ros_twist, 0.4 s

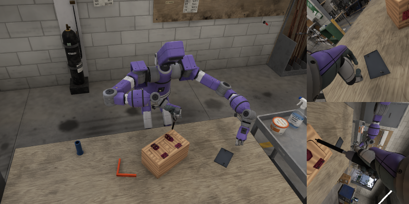R 520 -32 331, 88 11 -46, -16 98 -7, 0, tips 65 96 78, 21 30 72, 6 27 61, -11 24 56. L 628 381 130, 0 0 -100, -76 65 0, 7, tips 17 -31 107, 18 -63 108, 6 -43 74, -10 -40 66. Base. Camera 1484 -511 1386, -73 23 -64, 27 96 3

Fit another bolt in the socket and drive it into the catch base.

right_twist: {linear: {x: 0.036, y: -0.066, z: -0.006}, angular: {x: 0.07, y: -0.27, z: 0.52}}
right_gripper: {position: 0.000}
right_thumb: {thumb_x: 0.000, thumb_y: 0.000, thumb_z: 0.000}
right_index: {index_x: 0.000, index_y: 0.000, index_z: 0.000}
right_middle: {middle_x: 0.000, middle_y: 0.000, middle_z: 0.000}
right_ring: {ring_x: 0.000, ring_y: 0.000, ring_z: 0.000}
left_twist: {linear: {x: 0.000, y: 0.000, z: 0.000}, angular: {x: 0.00, y: 0.00, z: 0.00}}
left_gripper: {position: 0.007}
left_thumb: {thumb_x: 0.000, thumb_y: 0.000, thumb_z: 0.000}
left_index: {index_x: 0.000, index_y: 0.000, index_z: 0.000}
left_middle: {middle_x: 0.000, middle_y: 0.000, middle_z: 0.000}
left_ring: {ring_x: 0.000, ring_y: 0.000, ring_z: 0.000}
cmd_vel: {linear: {x: 0.000, y: 0.000}, angular: {z: 0.000}}
